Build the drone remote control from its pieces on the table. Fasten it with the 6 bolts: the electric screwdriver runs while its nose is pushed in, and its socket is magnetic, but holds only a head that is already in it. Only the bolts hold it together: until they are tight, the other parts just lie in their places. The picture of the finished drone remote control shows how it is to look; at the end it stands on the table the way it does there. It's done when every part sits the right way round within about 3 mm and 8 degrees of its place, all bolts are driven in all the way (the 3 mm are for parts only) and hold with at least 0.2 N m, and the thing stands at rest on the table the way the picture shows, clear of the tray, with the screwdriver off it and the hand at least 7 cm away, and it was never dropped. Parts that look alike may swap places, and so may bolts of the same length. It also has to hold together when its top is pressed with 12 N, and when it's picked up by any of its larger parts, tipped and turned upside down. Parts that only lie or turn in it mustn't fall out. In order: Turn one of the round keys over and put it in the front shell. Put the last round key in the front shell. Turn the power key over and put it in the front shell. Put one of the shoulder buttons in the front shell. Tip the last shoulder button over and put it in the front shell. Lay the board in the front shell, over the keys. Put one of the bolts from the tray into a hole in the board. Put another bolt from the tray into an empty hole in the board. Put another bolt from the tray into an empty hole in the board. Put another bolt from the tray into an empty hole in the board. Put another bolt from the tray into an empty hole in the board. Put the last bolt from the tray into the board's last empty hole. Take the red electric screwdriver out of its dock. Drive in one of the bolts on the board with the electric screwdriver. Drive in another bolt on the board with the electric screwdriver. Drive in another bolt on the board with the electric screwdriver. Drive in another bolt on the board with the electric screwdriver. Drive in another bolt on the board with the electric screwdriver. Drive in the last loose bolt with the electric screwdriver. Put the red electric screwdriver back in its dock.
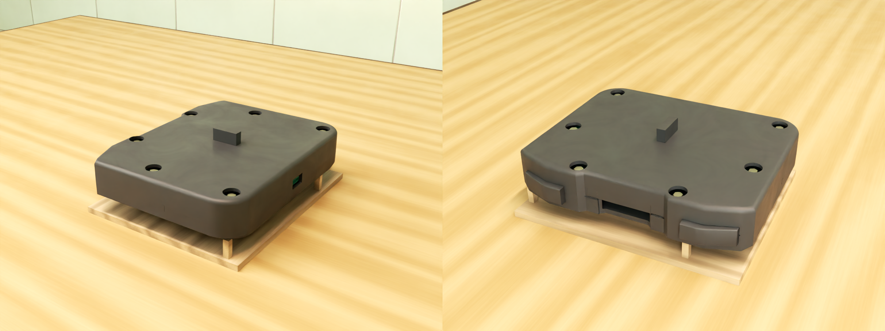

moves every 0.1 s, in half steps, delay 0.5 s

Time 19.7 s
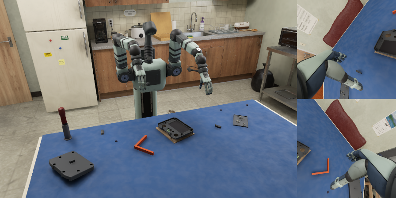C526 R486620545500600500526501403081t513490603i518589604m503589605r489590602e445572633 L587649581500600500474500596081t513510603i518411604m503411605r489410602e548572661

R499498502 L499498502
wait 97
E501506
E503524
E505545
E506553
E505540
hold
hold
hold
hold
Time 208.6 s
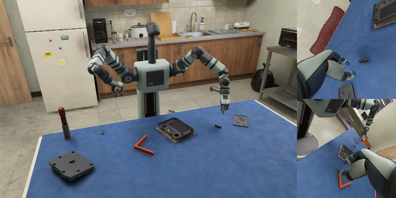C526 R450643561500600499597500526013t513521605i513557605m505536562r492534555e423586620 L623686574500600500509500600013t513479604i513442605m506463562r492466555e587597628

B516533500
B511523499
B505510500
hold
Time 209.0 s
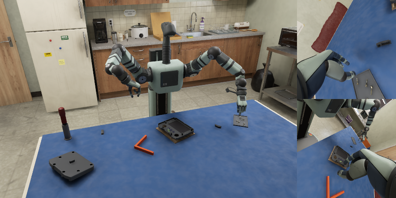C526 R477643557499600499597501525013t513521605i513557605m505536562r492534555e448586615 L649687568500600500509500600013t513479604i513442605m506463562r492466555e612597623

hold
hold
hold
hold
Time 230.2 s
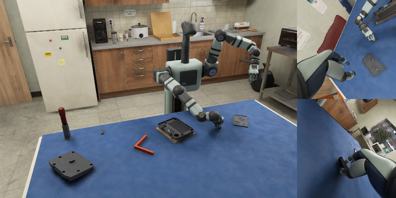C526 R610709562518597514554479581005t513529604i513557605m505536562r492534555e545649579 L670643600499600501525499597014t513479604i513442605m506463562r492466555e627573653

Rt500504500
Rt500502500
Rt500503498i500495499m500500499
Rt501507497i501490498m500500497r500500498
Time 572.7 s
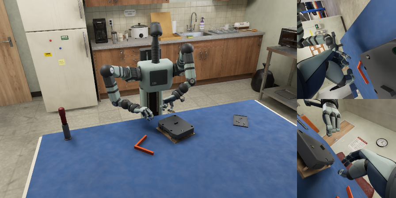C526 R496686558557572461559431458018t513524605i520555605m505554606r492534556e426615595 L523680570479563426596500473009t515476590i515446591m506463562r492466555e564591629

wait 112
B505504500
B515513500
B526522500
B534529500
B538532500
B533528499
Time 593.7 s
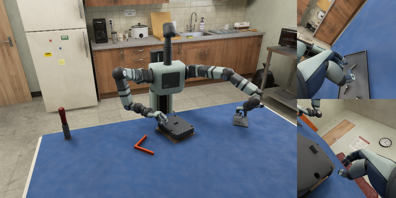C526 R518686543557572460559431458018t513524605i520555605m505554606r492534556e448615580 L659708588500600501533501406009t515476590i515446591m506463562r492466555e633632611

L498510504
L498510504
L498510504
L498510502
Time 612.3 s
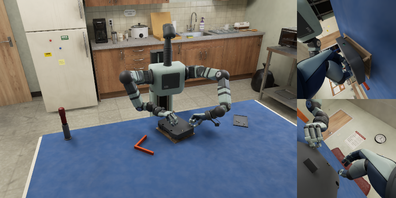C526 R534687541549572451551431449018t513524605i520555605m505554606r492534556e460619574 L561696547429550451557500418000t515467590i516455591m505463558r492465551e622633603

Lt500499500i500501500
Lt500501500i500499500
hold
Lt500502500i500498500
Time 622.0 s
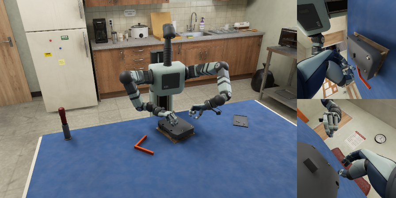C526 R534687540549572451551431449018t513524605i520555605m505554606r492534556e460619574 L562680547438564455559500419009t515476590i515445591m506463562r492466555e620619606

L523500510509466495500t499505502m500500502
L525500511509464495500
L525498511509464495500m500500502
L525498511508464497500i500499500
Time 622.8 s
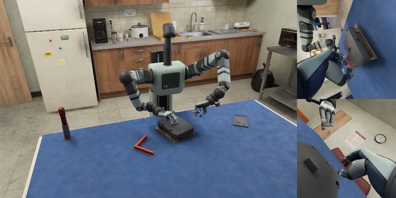C526 R534687541549572451551431449018t513524605i520555605m505554606r492534556e460619573 L573681550472573438591501459005t514473590i515448591m506463560r492466555e622602618

L523498508508466499500
L523500508510464499500
L523502506510464501500
L523502506508464501500
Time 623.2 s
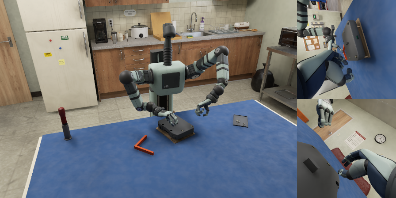C526 R534687541549572451551431449018t513524605i520555605m505554606r492534556e460619573 L579682551490578438599501486006t514474590i515447591m506463562r492466555e623597624

L527502507508464503500
L527502509508464503500
L527500509508464503500
L527500507508464505500
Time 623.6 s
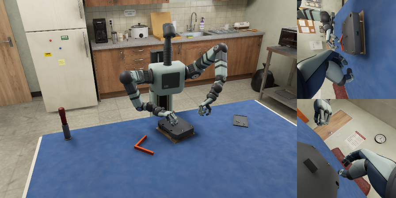C526 R534687541549572451551431449018t513524605i520555605m505554606r492534556e460619573 L585682553507582443599501513006t514474590i515447591m506463562r492466555e622592628

L527500507508464505500
L527500507508466503500
L527502507508466505500
L529502507507464507500e496498502
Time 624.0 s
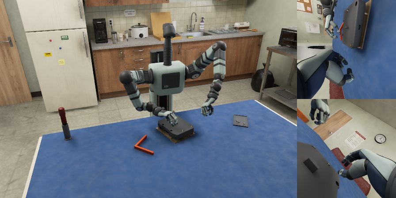C526 R534687541549572451551431449018t513524605i520555605m505554606r492534556e460619573 L592683554520586453592501540006t514474590i515447591m506463562r492466555e620590631

L529502507505464507500
L529502507505464507500
L529502507505464507500
L530500505505466507500
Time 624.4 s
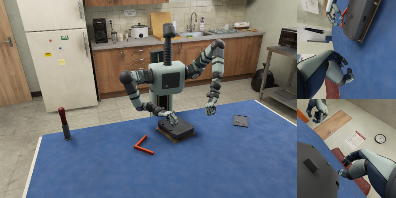C526 R534687541549572451551431449018t513524605i520555605m505554606r492534556e460619573 L598683556528589464578501563006t514474590i515447591m506463562r492466555e617587632

L530502505505466507500
L531502507503464506500
L531504509501464508500
L531504509501464508500
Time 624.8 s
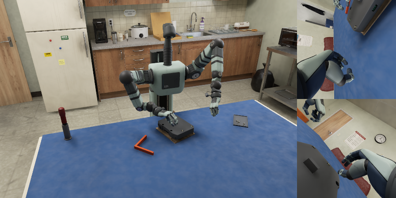C526 R534687541549572451551431449018t513524605i520555605m505554606r492534556e460619573 L605684557531592477557501582006t514474590i515447591m506463562r492466555e616586633

L531504509501464508500
L531504507501464508500
L531504507501464508500
L531504507501464510500
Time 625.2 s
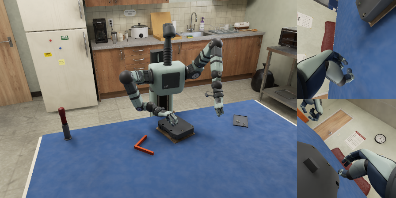C526 R534687541549572451551431449018t513524605i520555605m505554606r492534556e460619573 L612685559531594489533500594006t514474590i515447591m506463562r492466555e614585633

L533504507499466510500
L535506508499466508500
L535506509499464508500
L535506509497464508500
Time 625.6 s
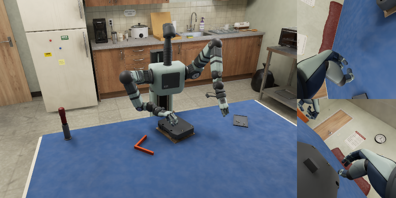C526 R534687541549572451551431449018t513524605i520555605m505554606r492534556e460619573 L619686561526597498505501600006t514474590i515447591m506463562r492466555e613585632

L533506509497464508500
L535506509497464508500
L537504510495464508500
L539506512495464508500
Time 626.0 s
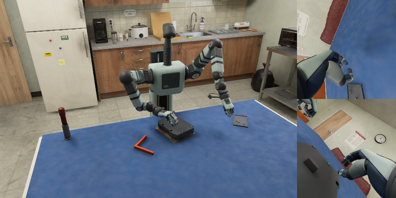C526 R534687541549572451551431449018t513524605i520555605m505554606r492534556e460619573 L626688562519598504478500598006t514474590i515447591m506463562r492466555e613586630

L541508514495464508500
L543510512493466505500
L545512514493466505500
L547514515493466505500
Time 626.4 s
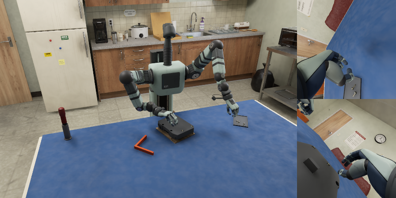C526 R534687541549572451551431449018t513524605i520555605m505554606r492534556e460619573 L634689564511599506452500588006t514474590i515447591m506463562r492466555e614587629

L549518515493468505500
L551524513496472504500
L551532515498482502500
L543534512498492502500
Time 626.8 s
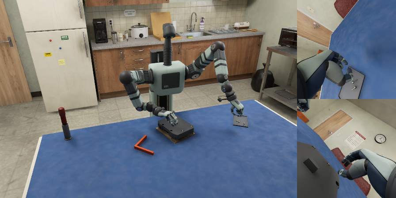C526 R534687541549572451551431449018t513524605i520555605m505554606r492534556e460619573 L643692566504600504430500572006t514474590i515447591m506463562r492466555e616589628

L527530509
L513520507e517520494
L504508504
hold
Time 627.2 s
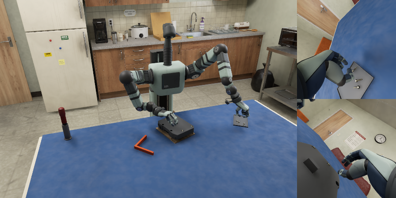C526 R534687541549572451551431449018t513524605i520555605m505554606r492534556e460619573 L654696569500600501416500554006t514474590i515447591m506463562r492466555e621594626

hold
hold
hold
hold
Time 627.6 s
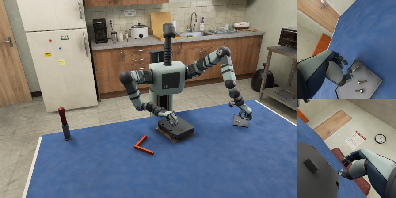C526 R534687541549572451551431449018t513524605i520555605m505554606r492534556e460619573 L659703571499600500415499552006t514474590i515447591m506463562r492466555e626598625

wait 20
L500502502
L500508502
L498510502
L498510502
L500510502
L500510502
L500510504
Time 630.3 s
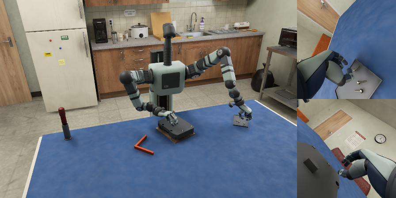C526 R534687541549572451551431449018t513524605i520555605m505554606r492534556e460619573 L659703571500600500415500552006t514474590i515447591m506463562r492466555e627599625

L500510502
L502510502
L502510502
L500510502
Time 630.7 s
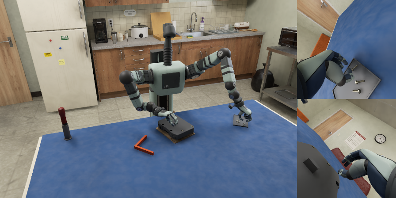C526 R534687541549572451551431449018t513524605i520555605m505554606r492534556e460619573 L659705571500600500415500552006t514474590i515447591m506463562r492466555e627600624

L500510502
L500508502
L502510502
L500510502
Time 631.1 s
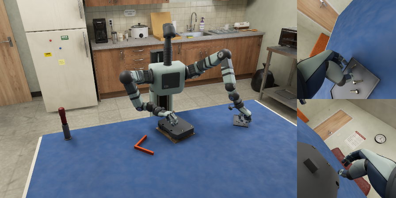C526 R534687541549572451551431449018t513524605i520555605m505554606r492534556e460619573 L659708571500600500415500552006t514474590i515447591m506463562r492466555e628602623

L500508502498500498500
L498508502
L498510502500500500500
L500498502
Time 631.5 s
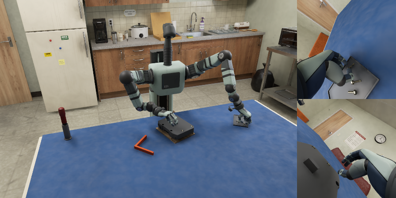C526 R534687541549572451551431449018t513524605i520555605m505554606r492534556e460619573 L659710571500600500415500552006t514474590i515447591m506463562r492466555e628604622

hold
Li500500501
hold
hold
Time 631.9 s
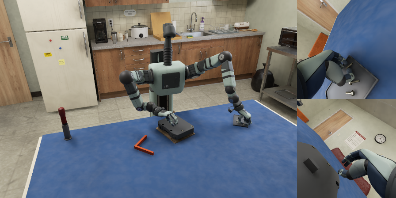C526 R534687541549572451551431449018t513524605i520555605m505554606r492534556e460619573 L660712571501600499415501552006t514474590i515447591m506463562r492466555e628605621

hold
hold
hold
Li500501500
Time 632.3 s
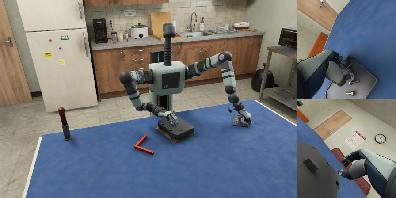C526 R534687541549572451551431449018t513524605i520555605m505554606r492534556e460619573 L660712571500600499415501552006t514474590i515447591m506463562r492466555e628605621

hold
Lt500497499i500503499
L498500502t501495498i501505498m500500497r500500498
Lt501493497i501506497
L498502502r500500497
Lt500497499m500500497
Lr500500498
Lt500498500i500502500m500500497r500500498
Lt500497500i500503500m500500497r500500498
L500500502r500500498
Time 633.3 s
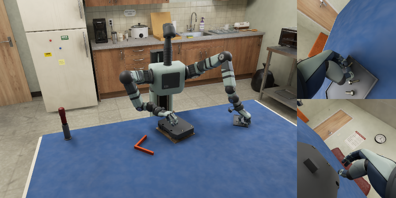C526 R534687541549572451551431449018t513524605i520555605m505554606r492534556e460619573 L659712571500600500415500552000t515469588i516453590m506463559r492466554e628605621

Lm500500498r500500498
L500502502m500499498r500500498
Lt500499500i500502500r500499498
Lm500499500r500499499
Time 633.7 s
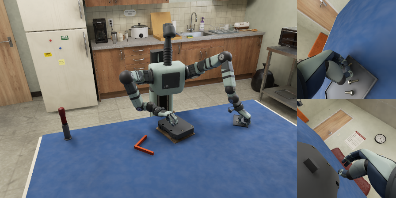C526 R534687541549572451551431449018t513524605i520555605m505554606r492534556e460619573 L659713571500600500415500552000t515467588i516454589m506463556r492466551e628605620

Lt501497499i501504498
Lr500499499
Lt500498500i500502499r500499500
Lm500501501
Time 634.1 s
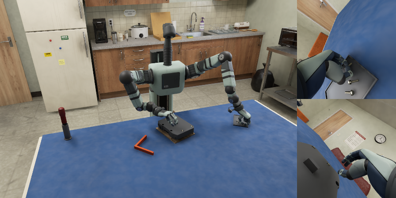C526 R534687541549572451551431449018t513524605i520555605m505554606r492534556e460619573 L659713571500600499415501552000t515467589i516454590m506463554r492466549e628605620

Lt500499500r500500502
Lm500501502
Le483500486
hold
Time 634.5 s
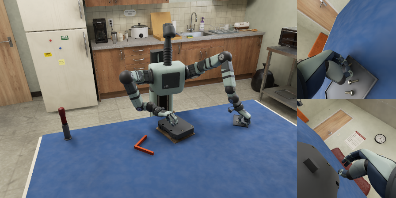C526 R534687541549572451551431449018t513524605i520555605m505554606r492534556e460619573 L659713571500600499415501552000t515467589i516455590m506462554r492465548e628605621

hold
L500498502t500498500i500503499
L500488502t501497500m500499499
L500474502t501496499i501504498r500500499
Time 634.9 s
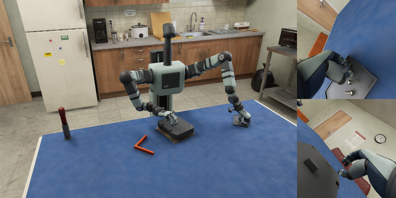C526 R534687541549572451551431449018t513524605i520555605m505554606r492534556e460619573 L659713571500600499415501552000t515467589i516455590m506463555r492465549e628605621

L500462502t501495498i501505497m500499498
L500452502r499499498
L500440502m500500498
L500432502
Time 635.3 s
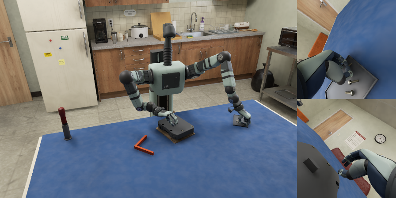C526 R534687541549572451551431449018t513524605i520555605m505554606r492534556e460619573 L659712571500600500415500552000t515467589i516455591m506463556r492465549e626605619

L498434502t500495498r500500499
L498442502
L500456502
L500474502i501506497
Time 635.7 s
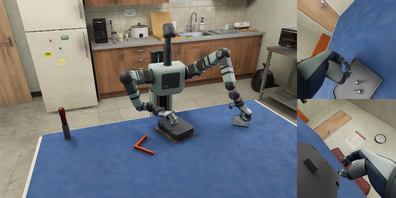C526 R534687541549572451551431449018t513524605i520555605m505554606r492534556e460619573 L660704571500600499415500552000t515467589i516455591m506462554r491464548e625600623

L500488500
hold
hold
hold
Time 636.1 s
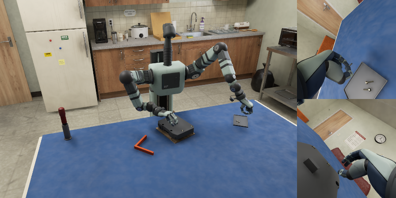C526 R534687541549572451551431449018t513524605i520555605m505554606r492534556e460619573 L659690571500600499415501552000t515466590i516455591m506462553r491464547e622592630

hold
hold
Li501505497
Lt500497498i501504497
Lt500498499i501503498
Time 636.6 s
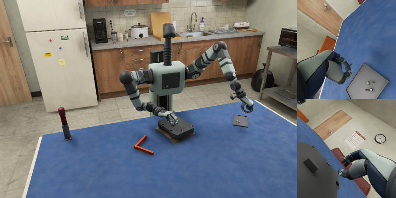C526 R534687541549572451551431449018t513524605i520555605m505554606r492534556e460619573 L660688571500600500415500552000t515467590i516455591m506462553r491464547e621590631

Lm500500501r500500501
Lt500498499i500502498m500500502r500501502
Li500502499
Lt500499500m500500502r500501502
Li500502499m500501502
Lr500500502
Lm500500502
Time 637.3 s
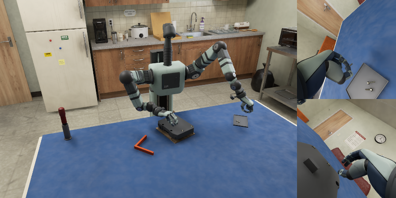C526 R534687541549572451551431449018t513524605i520555605m505554606r492534556e460619573 L660688571500600500415500552000t515467590i516455591m506462553r491464547e621590631

hold
hold
Lr500501501
hold
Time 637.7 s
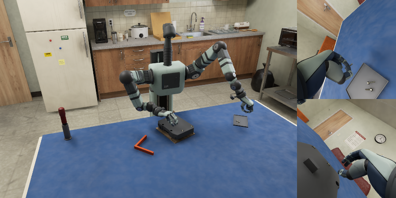C526 R534687541549572451551431449018t513524605i520555605m505554606r492534556e460619573 L660688571500600500415500552000t515467590i516455591m506463556r491465549e621590631

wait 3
Lm500500501
hold
hold
R500496502
R500490502
R500486502
R500486502
hold
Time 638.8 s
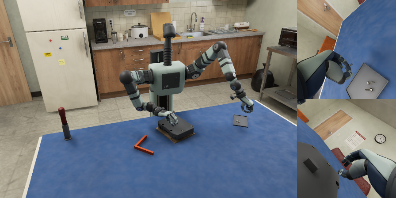C526 R534687541549572451551431449018t513524605i520555605m505554606r492534556e460619573 L660688571500600500415500552000t515467590i516455591m506463558r491466551e621590631

R500496502
L498498502
hold
hold
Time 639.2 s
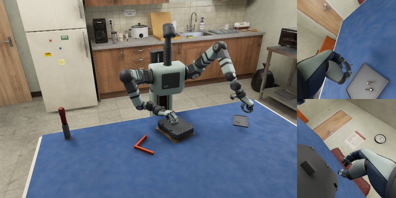C526 R534685541549572451551431449018t513524605i520555605m505554606r492534556e460617574 L660688571500600500415500552000t515467590i516455591m506463558r491466551e621590631

hold
hold
B498500500
B488500500
B473500500
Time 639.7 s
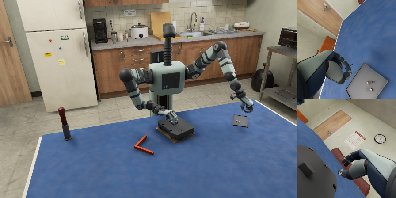C526 R534684541549572451551431449018t513524605i520555605m505554606r492534556e460616575 L659688571500600500415500552000t515467590i516455591m506463558r491466551e621590631

B459500500
B449500500
B444499500
B446499500
B451500500
